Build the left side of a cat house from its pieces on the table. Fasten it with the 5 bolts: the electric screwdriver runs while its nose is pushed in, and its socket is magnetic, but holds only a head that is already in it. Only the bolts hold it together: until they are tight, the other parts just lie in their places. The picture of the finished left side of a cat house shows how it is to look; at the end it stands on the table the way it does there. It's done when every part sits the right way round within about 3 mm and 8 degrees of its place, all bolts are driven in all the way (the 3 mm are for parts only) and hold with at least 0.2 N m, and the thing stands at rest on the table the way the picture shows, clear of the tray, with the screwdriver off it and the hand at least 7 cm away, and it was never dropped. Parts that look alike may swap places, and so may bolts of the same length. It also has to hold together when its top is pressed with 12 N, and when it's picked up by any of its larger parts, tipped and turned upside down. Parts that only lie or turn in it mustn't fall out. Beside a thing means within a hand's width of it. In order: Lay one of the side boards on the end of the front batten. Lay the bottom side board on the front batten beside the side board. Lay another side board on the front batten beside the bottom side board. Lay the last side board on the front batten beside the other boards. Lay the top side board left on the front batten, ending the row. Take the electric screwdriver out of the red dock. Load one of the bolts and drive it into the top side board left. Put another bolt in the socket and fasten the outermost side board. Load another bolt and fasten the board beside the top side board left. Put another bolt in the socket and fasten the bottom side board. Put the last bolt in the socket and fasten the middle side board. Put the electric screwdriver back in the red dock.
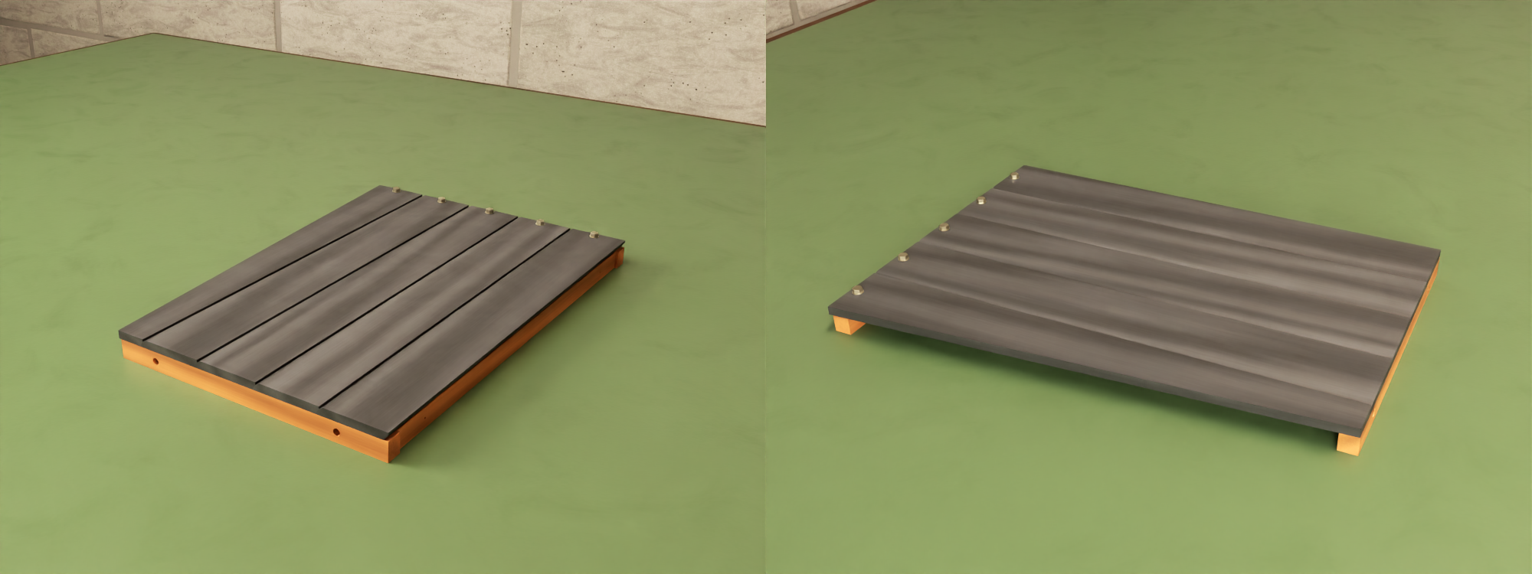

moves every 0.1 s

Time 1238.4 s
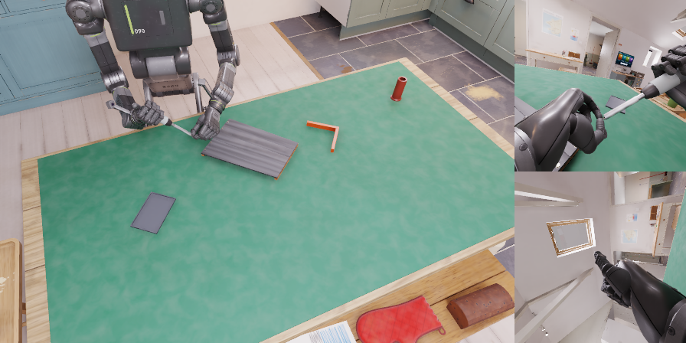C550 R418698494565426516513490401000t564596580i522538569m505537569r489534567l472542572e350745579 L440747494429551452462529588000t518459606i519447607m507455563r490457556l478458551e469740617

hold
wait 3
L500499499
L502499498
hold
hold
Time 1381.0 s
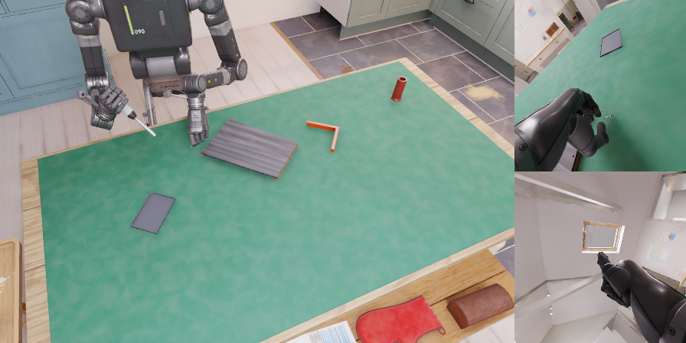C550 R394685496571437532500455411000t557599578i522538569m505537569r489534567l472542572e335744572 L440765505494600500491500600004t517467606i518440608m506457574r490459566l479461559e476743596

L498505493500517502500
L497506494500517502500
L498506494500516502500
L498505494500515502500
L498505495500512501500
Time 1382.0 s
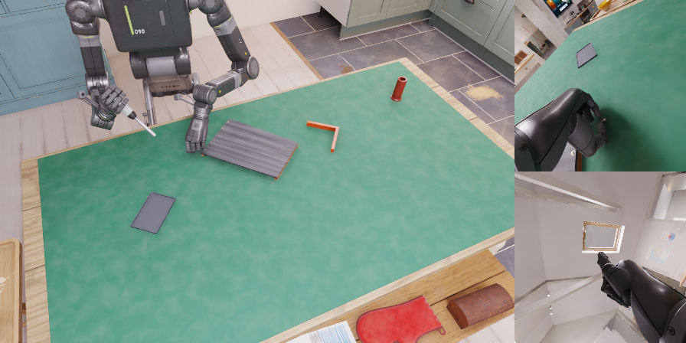C550 R394685496571437532500455411000t557599578i522538569m505537569r489534567l472542572e335744572 L438771502491600502525500597004t517467606i518440608m506457574r490459566l479461559e488739591

hold
Li500501500
L500500500t500497499i500503499m500500499r500500499l500500499
Lt501496498i501504498m500500497r500500497l500500497
Lm500500497
Lt500497499i500502499m500500497r500500497
Lm500500497r500500497l501499498
Lm500500497r500500497l501499498
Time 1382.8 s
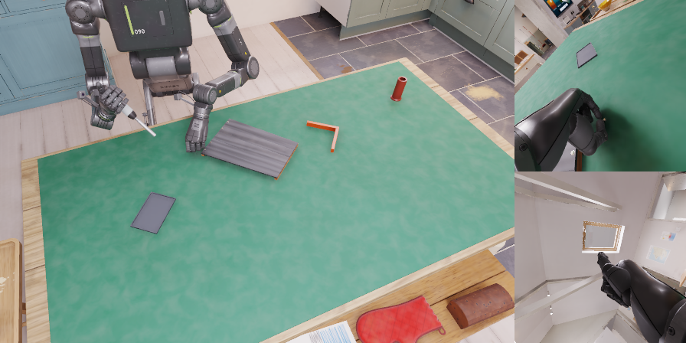C550 R394685496571437532500455411000t557599578i522538569m505537569r489534567l472542572e335744572 L438771502491600502525500597000t518462604i519444606m506457570r490459562l479460556e488739591

Lt500499500i500501500m500500497r500500497l500499498
Lt500499500i500502500m500500497r500499497l500500498
Lt500499500l500500498
Lt500498500i500502500m500499498l500499498
Lr499499499
Lt500498500
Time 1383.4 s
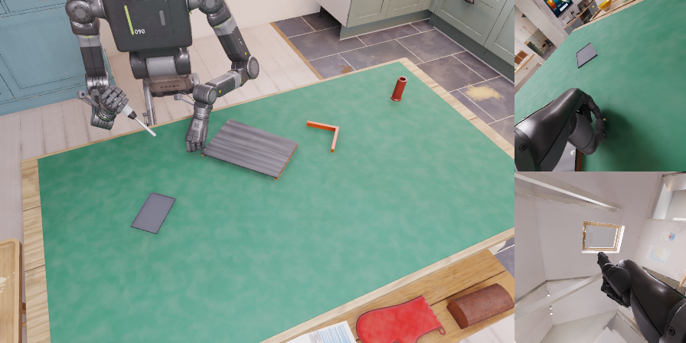C550 R394685496571437532500455411000t557599578i522538569m505537569r489534567l472542572e335744572 L438771502491600502525500597000t518460605i519446606m507456565r490458558l478458552e488739591

Li500502500
L499500500
L498499500t500498500
L496499500i500502499
L494499501
L493500501t500498499
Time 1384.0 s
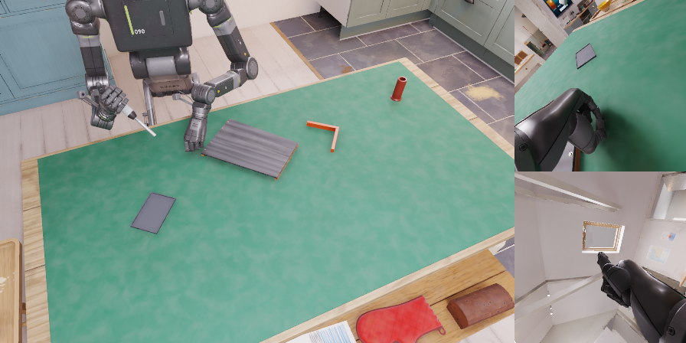C550 R394685496571437532500455411000t557599578i522538569m505537569r489534567l472542572e335744572 L436771502491600502525500597000t518459605i519447607m507456565r490458557l478458552e487739591

L493500502i500503499
L493499502
L493499501
L493499500
L493499501t500497499
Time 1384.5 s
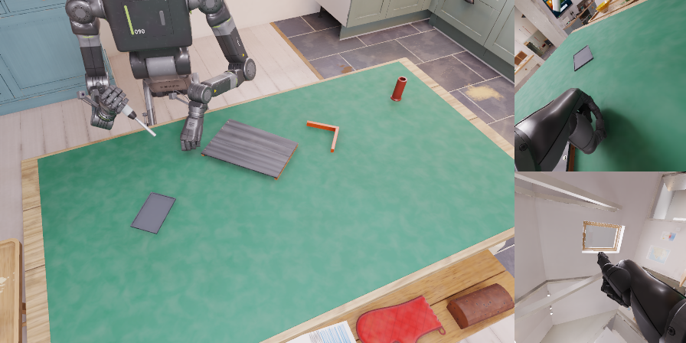C550 R394685496571437532500455411000t557599578i522538569m505537569r489534567l472542572e335744572 L432771503491600502525500597000t517459605i519447607m507456565r490458557l478458552e485740591

L493500502
L494500502
L494501502
L493501502t501497499
L493500502
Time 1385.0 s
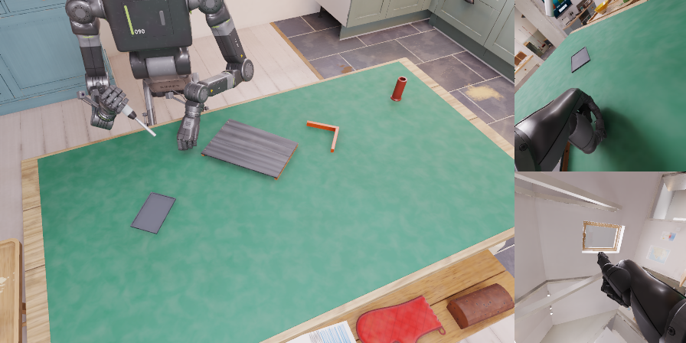C550 R394685496571437532500455411000t557599578i522538569m505537569r489534567l472542572e335744572 L429771504491600502525500597000t517459606i519447607m507456565r490458557l478458552e482741591

L493500501
L494499500
L497498500
L500496499t500498499
Lt500502500i500499500m500500502r500500502l501502502
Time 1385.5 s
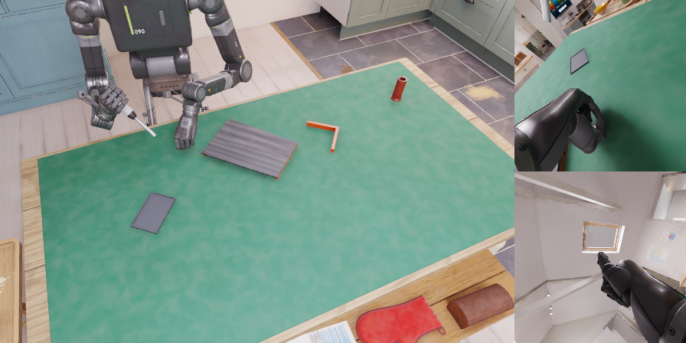C550 R394685496571437532500455411000t557599578i522538569m505537569r489534567l472542572e335744572 L427770504491600502525500597000t518459606i519447607m507456565r490458558l478458552e481741591

Lt500506501i499494500m500500504r500501504l500501503
Lt500508501i499492500m500501509r501503506l500501505
Ll500501503
Lt500503500r500501503l500500502
L501499500500500501500r500499503l501501503
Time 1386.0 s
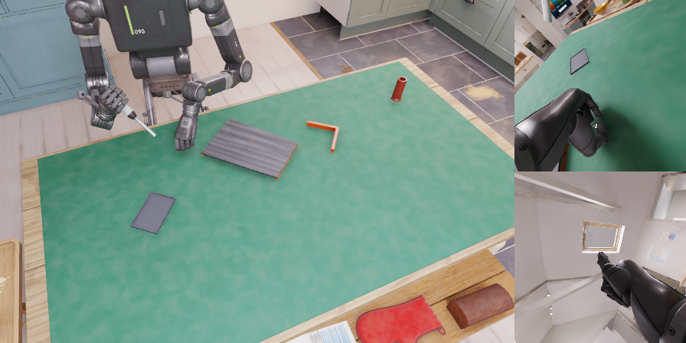C550 R394685496571437532500455411000t557599578i522538569m505537569r489534567l472542572e335744572 L427770504491600502525500597004t518467607i518439607m507457574r490461564l478460557e481741591

L501496500501500505500
L503494499502500509500
L507492498503500513500
L510493498504500514500
L511495498503500514500
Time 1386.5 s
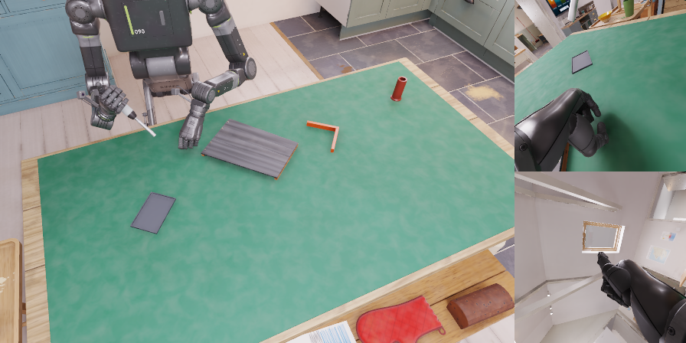C550 R394685496571437532500455411000t557599578i522538569m505537569r489534567l472542572e335744572 L429767504473596507525500597004t518467606i518439607m507457574r490460566l479461560e485740592

L508497498502500510500
L505498499501500506500
L501499499501500502500
hold
hold
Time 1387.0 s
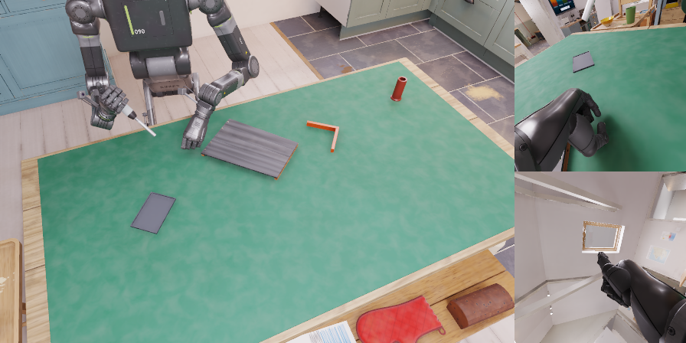C550 R394685496571437532500455411000t557599578i522538569m505537569r489534567l472542572e335744572 L431767504466594509525500597004t518467606i518439607m507457574r490460566l479461560e488739592

hold
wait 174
L501499500500497499500
L502499500500492498500
L503498501500488497500
L503497501500485496500
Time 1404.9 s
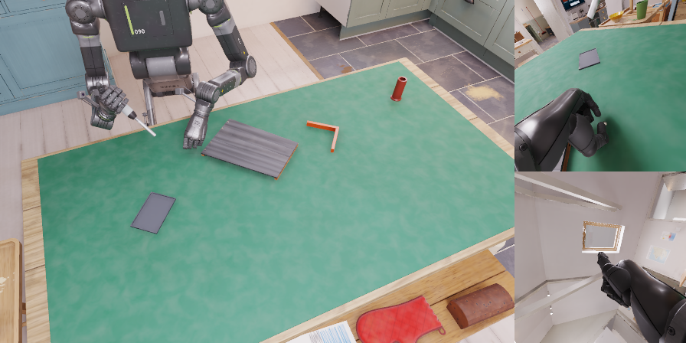C550 R394685496571437532500455411000t557599578i522538569m505537569r489534567l472542572e335744572 L432766504468595505513499599004t518467606i518439607m507457574r490460566l479461560e486740594

L505498502500483495500
L505498502500482495500
L506498502500482495500
L505498502500483495500
L504498502500484495500
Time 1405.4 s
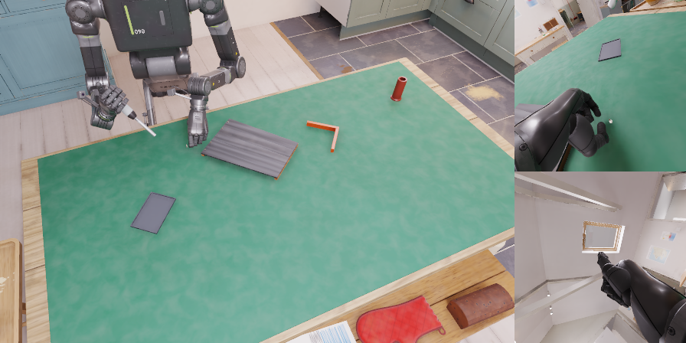C550 R394685496571437532500455411000t557599578i522538569m505537569r489534567l472542572e335744572 L436766504476597496483500599004t518467606i518439607m507457574r490460566l479461560e474743600

L504498501501487496500e487502501
L503499500501491497500
hold
hold
hold
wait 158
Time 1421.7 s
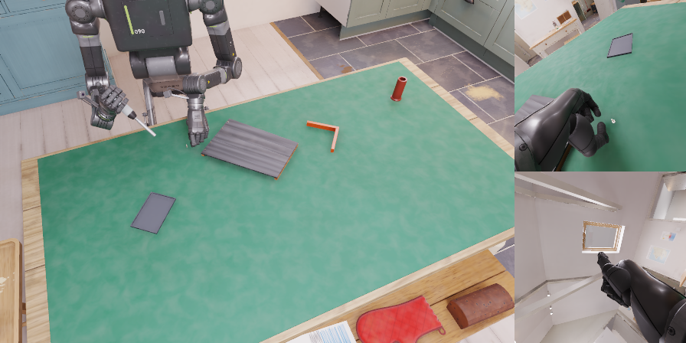C550 R394685496571437532500455411000t557599578i522538569m505537569r489534567l472542572e335744572 L437765505480598495473500596004t518467606i518439607m507457574r490460566l479461560e470743600

L500499500499504500500i500501500
L499499500499512500500e522496497
L498499500499521500500t500499500
L498498500499527500500t500496499i500503499m500500499r500500499l500500499
L497498501499531501500t501494497i501505497m500500497r500500497l500500497
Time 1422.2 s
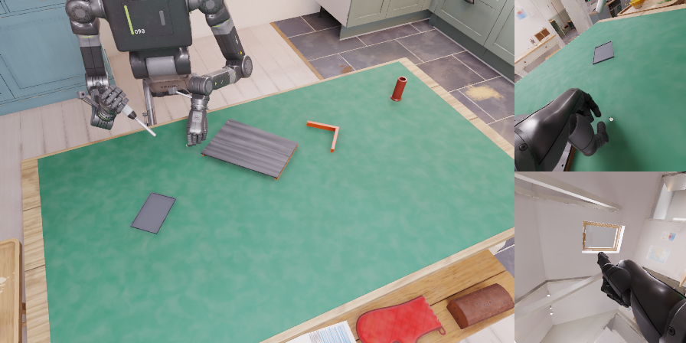C550 R394685496571437532500455411000t557599578i522538569m505537569r489534567l472542572e335744572 L435765505479598499503502600000t518464606i518441607m507457573r490460566l479461559e481741598

L496498502499532501500t501493497i501506497
L496498502499532500500t500496498i500503499m500500497r500500497l501500497
L495498501499532500500t500496499i500503500m500500497r500500497l501499497
L495498500500532500500t500499500i500501500m500500497
L495498500500533500500t500497499i500503499m500500497r499500497l500500498
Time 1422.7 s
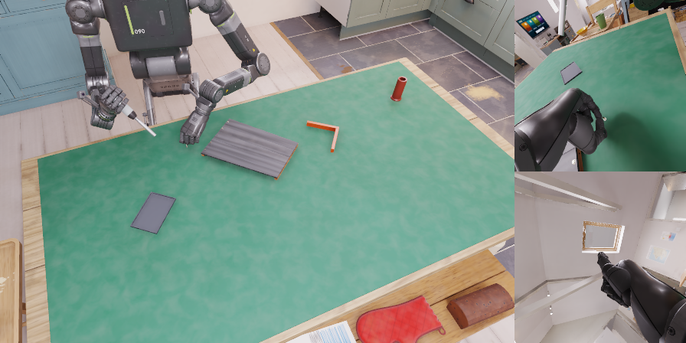C550 R394685496571437532500455411000t557599578i522538569m505537569r489534567l472542572e335744572 L433764507482598509555502584000t518459604i519446605m507457568r491460561l480460554e499733587

L495498500500533500500t500498500i500502500m500500497r499500497l500500498
L494498501500533499500t500497500i500503500m500500497l500500498
L494499502500532499500m500500497r500499498l500499498
L495500502500532499500t501495498i501505498m500499498r500499498
L495501501501527499500t501494497m500499498l500499499
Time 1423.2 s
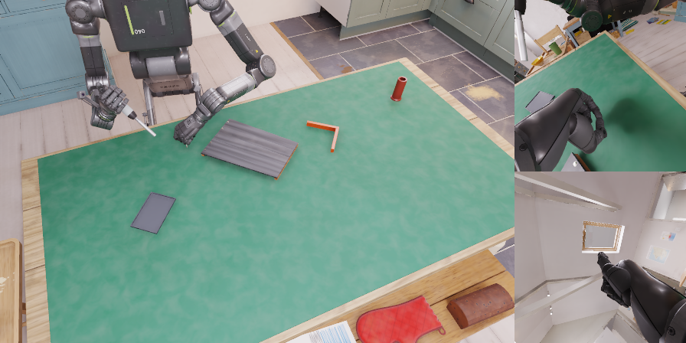C550 R394685496571437532500455411000t557599578i522538569m505537569r489534567l472542572e335744572 L430764508491598516591501541000t518458605i519447607m507456564r490459557l479460552e504726572

L495503500501519500500i501506497m500499499r500499499l500499499
L496506501502511500500m500499499
L498508500502504500500r500499499
L499509500502501500500r500499499
L500509499502500501500r500499499
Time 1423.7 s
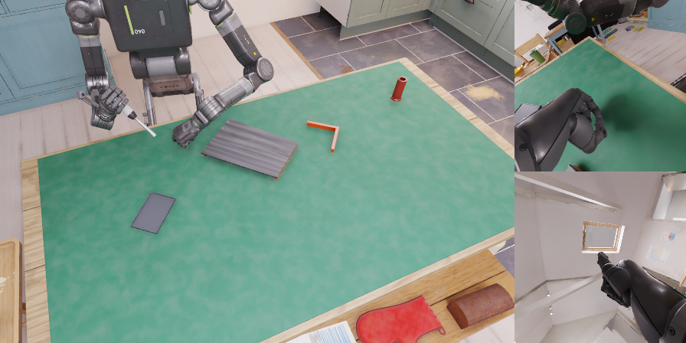C550 R394685496571437532500455411000t557599578i522538569m505537569r489534567l472542572e335744572 L429768509494598520596500529000t518458605i519447607m507455563r490458556l478459551e502726566

L501507499502500501500r500499499
L501504497502500501500
L501501496
L501500495501500500500
L502500496501499500500
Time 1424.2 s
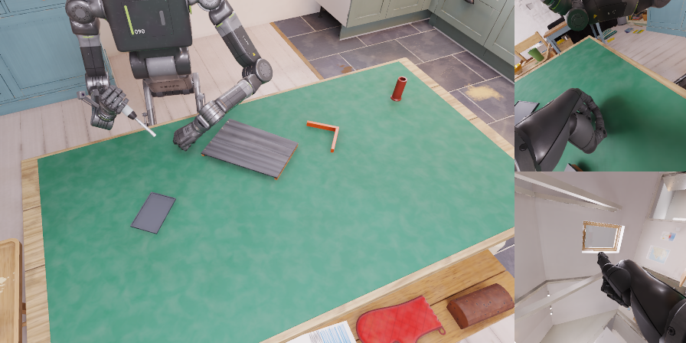C550 R394685496571437532500455411000t557599578i522538569m505537569r489534567l472542572e335744572 L429770507493597523596500529000t518458605i519447607m507455563r490457556l478459551e501726565

L501500495
L502499495501500500500
L501499494
L501500495502500501500
L501500494
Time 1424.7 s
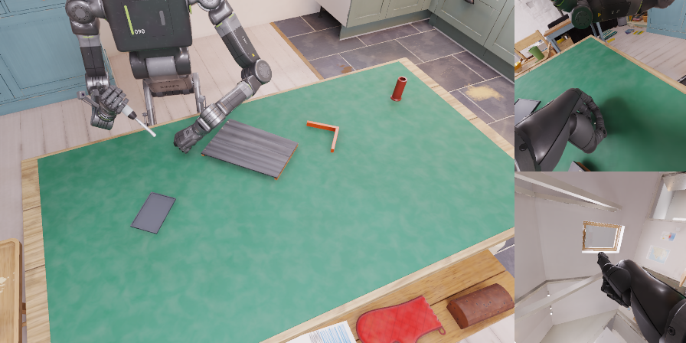C550 R394685496571437532500455411000t557599578i522538569m505537569r489534567l472542572e335744572 L430770505492596525596501529000t518458605i519448606m507455563r490457556l478459551e500726563

L502498495
L502496497501500500500
L501493499502500500500
L501490499503500501500
L501490496503500501500i501504498m500500501r499500501l500500501
